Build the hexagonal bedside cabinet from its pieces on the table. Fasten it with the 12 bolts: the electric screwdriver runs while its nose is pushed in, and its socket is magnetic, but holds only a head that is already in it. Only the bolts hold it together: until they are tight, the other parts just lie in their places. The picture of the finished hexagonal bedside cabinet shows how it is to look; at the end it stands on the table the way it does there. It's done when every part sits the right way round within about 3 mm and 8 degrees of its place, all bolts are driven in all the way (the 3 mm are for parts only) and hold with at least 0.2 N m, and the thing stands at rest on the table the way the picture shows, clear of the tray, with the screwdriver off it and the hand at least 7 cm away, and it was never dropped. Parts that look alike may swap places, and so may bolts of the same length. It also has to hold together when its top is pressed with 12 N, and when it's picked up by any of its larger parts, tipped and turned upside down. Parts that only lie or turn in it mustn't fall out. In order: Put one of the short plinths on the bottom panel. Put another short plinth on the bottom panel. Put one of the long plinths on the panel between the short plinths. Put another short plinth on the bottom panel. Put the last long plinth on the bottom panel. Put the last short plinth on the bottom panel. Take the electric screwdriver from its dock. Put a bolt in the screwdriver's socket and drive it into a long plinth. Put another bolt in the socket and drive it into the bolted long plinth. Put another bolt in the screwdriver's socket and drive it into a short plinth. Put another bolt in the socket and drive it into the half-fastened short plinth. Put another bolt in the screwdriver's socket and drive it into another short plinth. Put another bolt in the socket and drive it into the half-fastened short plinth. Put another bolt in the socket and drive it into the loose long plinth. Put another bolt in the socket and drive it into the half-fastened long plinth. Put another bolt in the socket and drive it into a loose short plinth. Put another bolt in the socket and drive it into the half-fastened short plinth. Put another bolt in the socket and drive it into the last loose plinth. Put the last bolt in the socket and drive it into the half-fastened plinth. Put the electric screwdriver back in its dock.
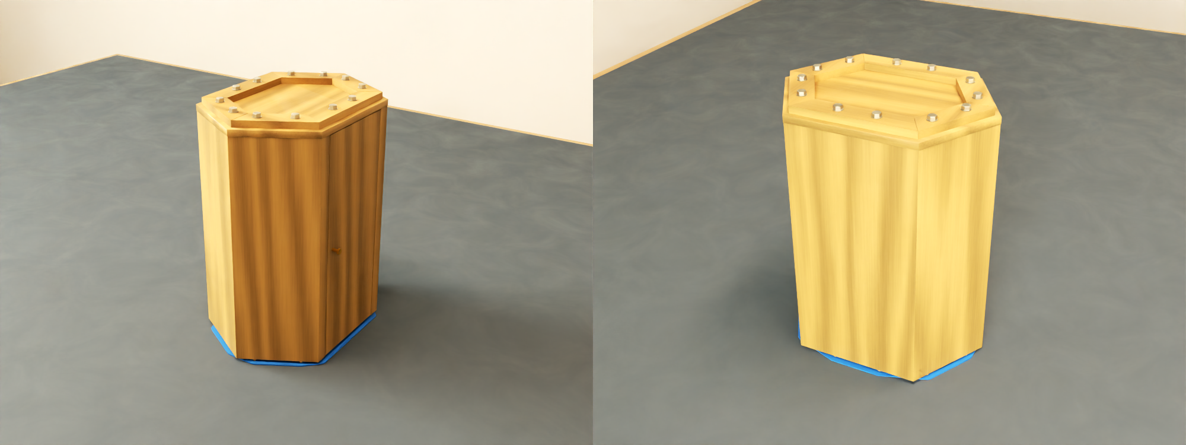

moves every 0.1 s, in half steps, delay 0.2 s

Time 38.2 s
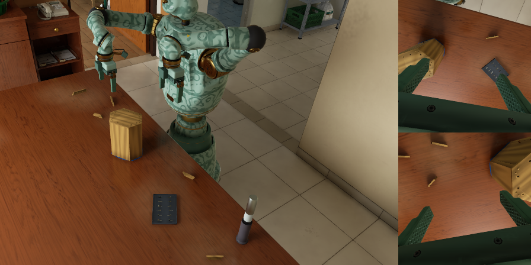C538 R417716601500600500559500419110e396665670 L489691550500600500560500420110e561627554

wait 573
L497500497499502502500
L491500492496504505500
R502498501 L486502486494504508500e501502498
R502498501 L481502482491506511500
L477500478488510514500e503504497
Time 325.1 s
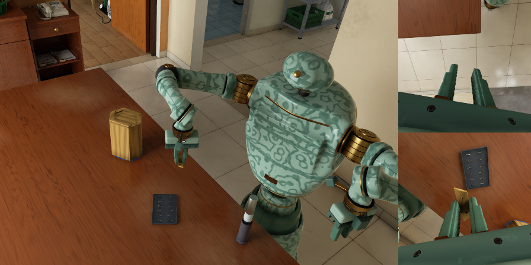C538 R502719488500600500400500491016e485672555 L615700399500600500594500534024e682671407

R434508591503536500500
R435506589503538500500
R437508591502538501500
R435508592502538501500
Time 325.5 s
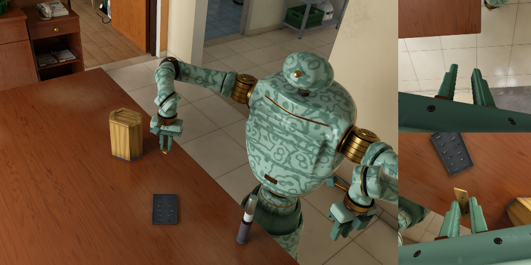C538 R488721507501600500402501519016e487675576 L615700399500600500594500534024e682671407

R434508591502538501500
R435506589502536501500
R438504589502536501500
R439500587502538501500
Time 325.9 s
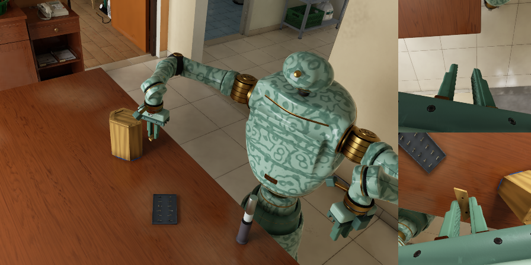C538 R474722525500600500411500545016e492678592 L615700399500600500594500534024e682671407

R438496589502538501500
R438498592502538501500
R438500595502536501500
R453514571500528500500
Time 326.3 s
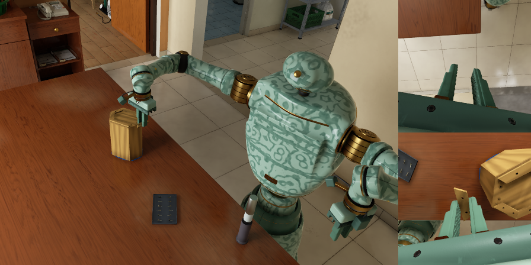C538 R462722544500600500426501568016e498681603 L615700399500600500594500534024e682671407

R476532532502516501500
R492538506502506501500
R498528499
R500516500
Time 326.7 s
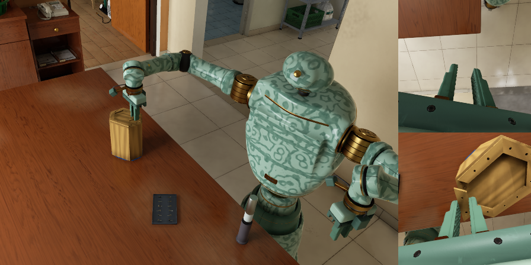C538 R454726555500600500439500579016e501682607 L615699399500600500594500534024e682671407

hold
hold
hold
hold
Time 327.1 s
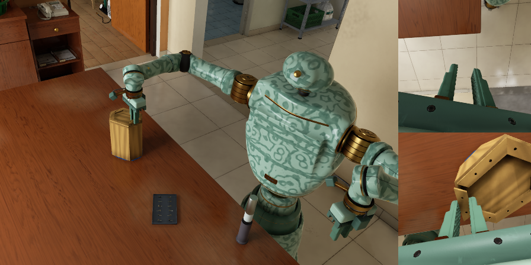C538 R454729555500600500439500579016e502682608 L615700399500600500594500534024e682671407

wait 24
R500504500
R498512499
R497514500
R499510502
R499504502
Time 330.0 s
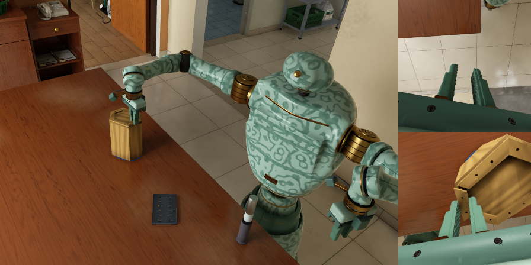C538 R453731554500600500439500579016e501682607 L615700399500600500594500534024e682671407

R497500503
R497500503502500501500
R499500504
R499500504
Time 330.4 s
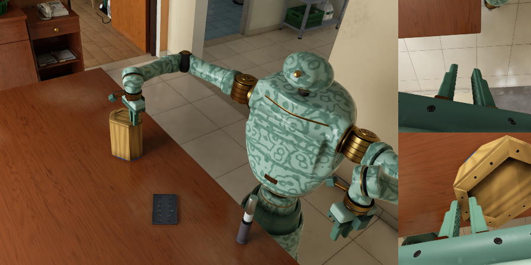C538 R453732555500600500439500579016e501682607 L615700399500600500594500534024e682671407

R497502503
R499504502
R502508501
hold
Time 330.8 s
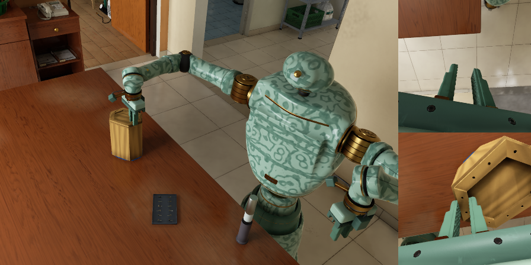C538 R452732555500600500439500579016e501682607 L615700399500600500594500534024e682671407

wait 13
R503506500
hold
R504504498
R504504501
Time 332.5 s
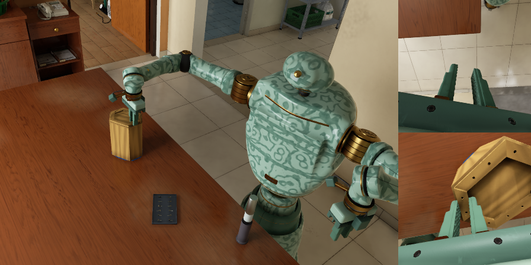C538 R452732555499600500439499580016e502682608 L615700399500600500594500534024e682671407

R502504501
R500504503
R499504502
R498504499
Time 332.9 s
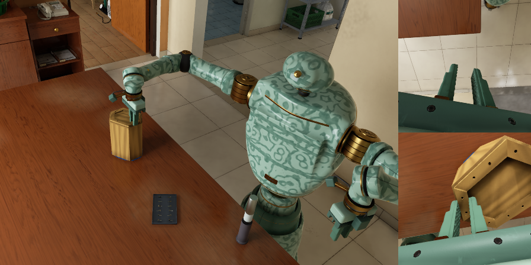C538 R453732555499600500439499579016e502682608 L615700399500600500594500534024e682671407

hold
R501504498
hold
R503506500
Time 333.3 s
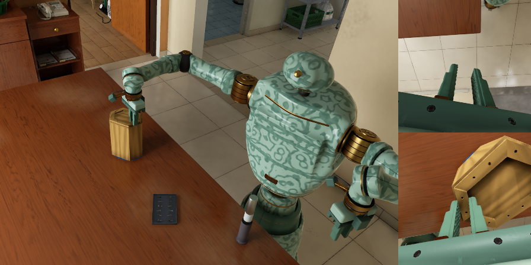C538 R453732555499600500439499580016e501682607 L615699399500600500594500534024e682671407

hold
hold
hold
hold
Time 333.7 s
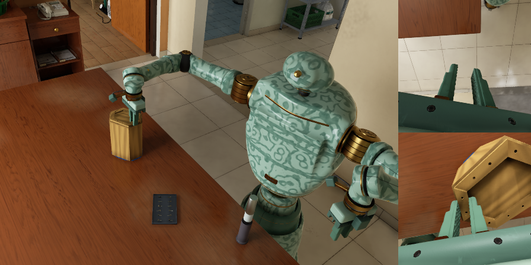C538 R453732555499600500439499580016e502682608 L615700399500600500594500534024e682671407

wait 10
R503502500
R504494498
R504488495
R504482495
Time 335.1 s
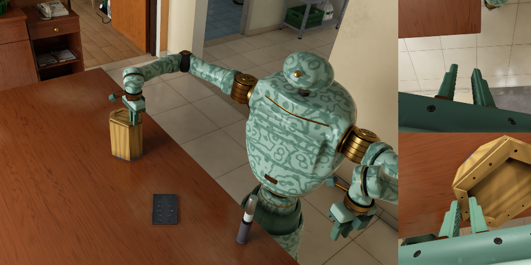C538 R453732555499600500439499580016e502682608 L615700399500600500594500534024e682671407

R503484497
hold
hold
hold
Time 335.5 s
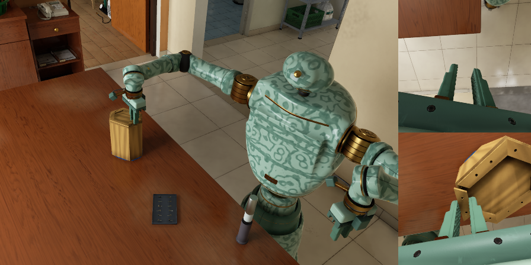C538 R453729554500600500439499579016e501682607 L615699399500600500594500534024e682671407

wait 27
R502502501
R502508501
R500512500
R500510500
R499506502
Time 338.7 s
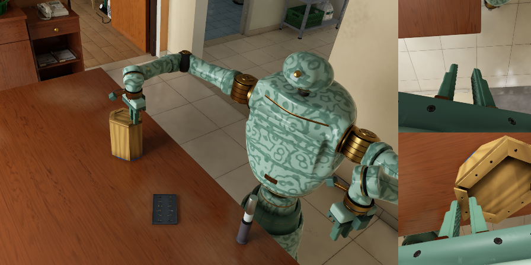C538 R453730554500600501439499580016e501682607 L615700399500600500594500534024e682671407

R499504504
R498502506
R498500506
hold
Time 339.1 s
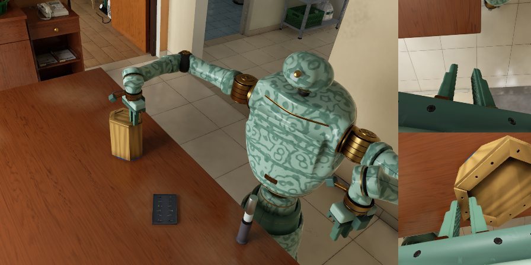C538 R453732554500600500439500579016e501682607 L615700399500600500594500534024e682671407

R500502500
R500504500
R502504501
R502506501
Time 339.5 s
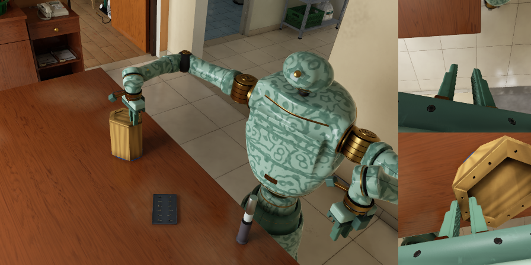C538 R453732555500600500439499579016e501682607 L615700399500600500594500534024e682671407

hold
hold
hold
hold
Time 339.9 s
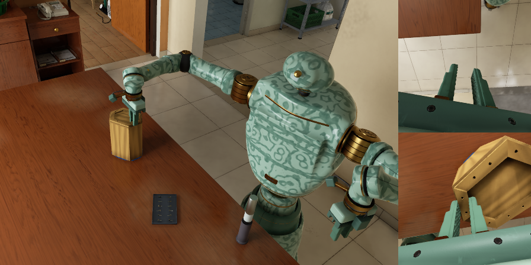C538 R453732555499600500439499579016e502682608 L615700399500600500594500534024e682671407

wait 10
R499504502
hold
R500504497
R501504498
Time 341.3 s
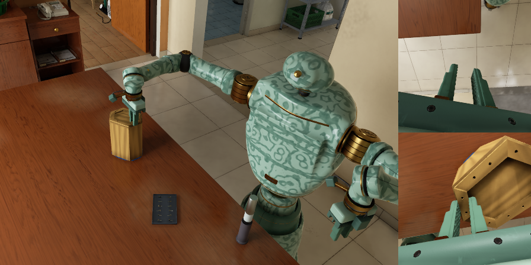C538 R453732555499600500439499579016e502682608 L615700399500600500594500534024e682671407

R503504500
hold
R503504503
R500504503
hold
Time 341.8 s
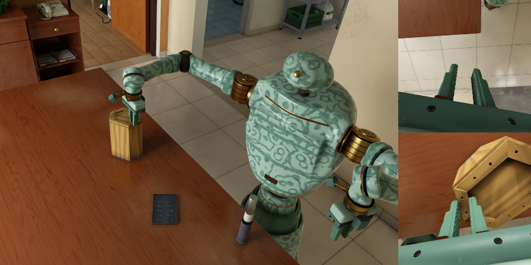C538 R453732555499600500439499580016e502682608 L615700399500600500594500534024e682671407

hold
hold
R502506501
hold
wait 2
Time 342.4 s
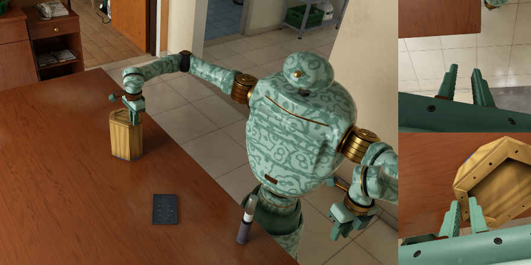C538 R453732555499600500439499579016e502682608 L615700399500600500594500534024e682671407

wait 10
R500504503500500497514
R500502503500500497508
R500500500501500498500
R501496498
hold
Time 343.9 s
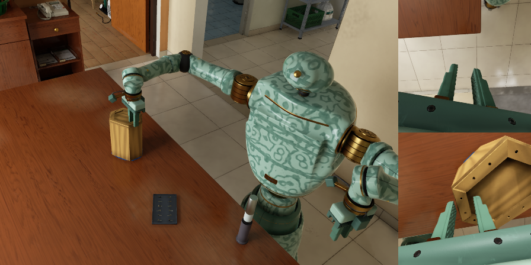C538 R452733555500600500439500579030e502682608 L615700399500600500594500534024e682671407

hold
R499500502500500500504
hold
hold
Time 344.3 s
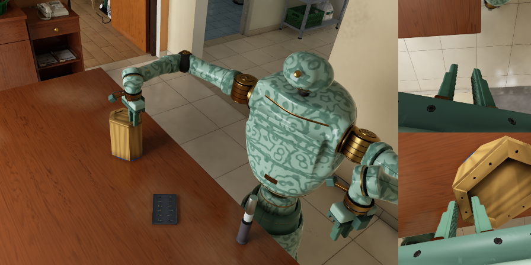C538 R453732555500600501439499579024e501682607 L615699399500600500594500534024e682671407

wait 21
R503498500
hold
R502498501500500500485
hold
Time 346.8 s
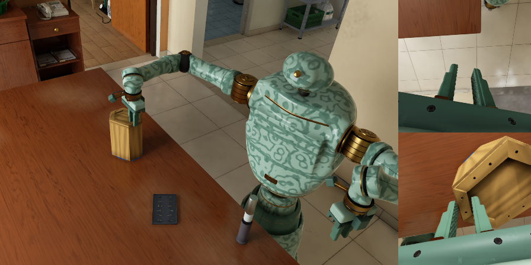C538 R453732555500600501439499579024e501682607 L615700399500600500594500534024e682671407

hold
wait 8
R503496500
R503490497
R503486497
